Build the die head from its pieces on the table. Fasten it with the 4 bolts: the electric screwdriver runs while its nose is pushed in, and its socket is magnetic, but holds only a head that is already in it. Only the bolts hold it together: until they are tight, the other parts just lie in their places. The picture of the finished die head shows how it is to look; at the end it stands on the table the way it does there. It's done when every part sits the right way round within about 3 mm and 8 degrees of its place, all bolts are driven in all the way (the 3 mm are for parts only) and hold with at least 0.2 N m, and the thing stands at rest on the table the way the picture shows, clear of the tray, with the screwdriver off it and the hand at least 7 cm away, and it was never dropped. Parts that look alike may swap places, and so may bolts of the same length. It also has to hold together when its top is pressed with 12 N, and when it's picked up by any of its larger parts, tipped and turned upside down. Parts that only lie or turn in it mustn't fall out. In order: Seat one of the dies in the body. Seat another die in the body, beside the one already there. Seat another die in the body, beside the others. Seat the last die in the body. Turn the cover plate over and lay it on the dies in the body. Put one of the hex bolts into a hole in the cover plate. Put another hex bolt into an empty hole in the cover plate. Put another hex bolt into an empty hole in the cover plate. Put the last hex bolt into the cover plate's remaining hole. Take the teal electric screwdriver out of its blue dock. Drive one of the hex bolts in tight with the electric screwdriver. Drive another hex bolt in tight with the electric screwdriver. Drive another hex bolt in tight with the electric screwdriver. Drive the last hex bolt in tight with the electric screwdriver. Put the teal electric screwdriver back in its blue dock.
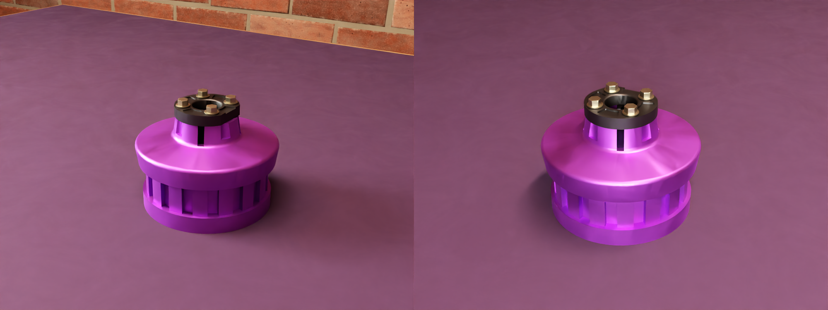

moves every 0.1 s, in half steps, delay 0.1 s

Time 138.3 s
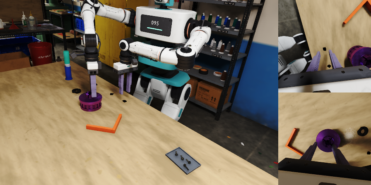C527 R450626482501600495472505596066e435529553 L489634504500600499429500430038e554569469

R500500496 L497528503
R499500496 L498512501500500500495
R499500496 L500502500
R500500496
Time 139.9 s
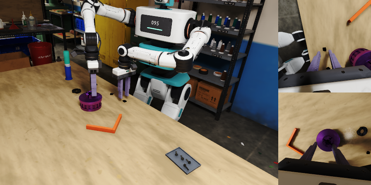C527 R450624483501600495472505596066e434526555 L489639505500600500431501428036e554571470

R496488545502500499490
R494484561502500499496
R494478576503500501490
R493474585e465476570
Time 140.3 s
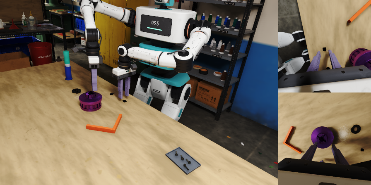C527 R449621492501600495472505596063e430522562 L488639505500600500431501428036e554571470

R490472588504500499491
R488470589504500499500e464496583
R490470588503500501494e467508589
R491472590503500501500
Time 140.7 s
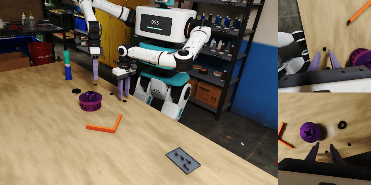C527 R447614514500600496472504596041e420519585 L488639505500600500431501428036e554571470

R490474588504500500495
R492476587e484520588
R490478582504500500496
R490478571
